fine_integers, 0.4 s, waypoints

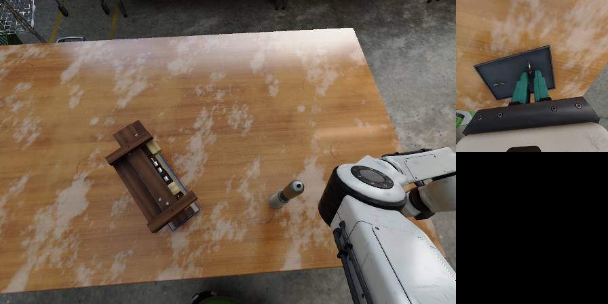R 753 -231 22, 0 0 -100, 73 -68 0, 14. Base. Head 20 68. Camera 496 214 705, 35 13 -93, 34 -94 0
75282,-23074,2216,28777,12546,-40,1418,0,0,0,3493,11885

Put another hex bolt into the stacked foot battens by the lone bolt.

75303,-23036,1456,28698,12596,8,1418,0,1,0,3485,11882
